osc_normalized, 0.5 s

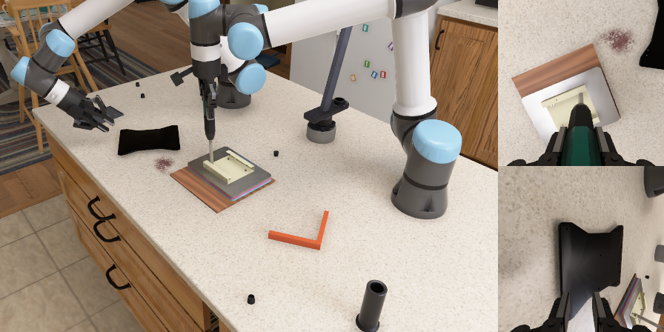R 598 -412 87, -62 35 -70, -61 35 71, 24. L 427 -63 222, 0 0 -100, -37 -93 0, 29. Camera 1036 817 761, -54 -62 -57, -76 65 1

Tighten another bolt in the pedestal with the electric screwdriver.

[0.000, 0.000, 0.000, 0.000, 0.000, 0.000, 0.44, -0.002, -0.001, -0.034, 0.000, 0.000, 0.000, 1.00]
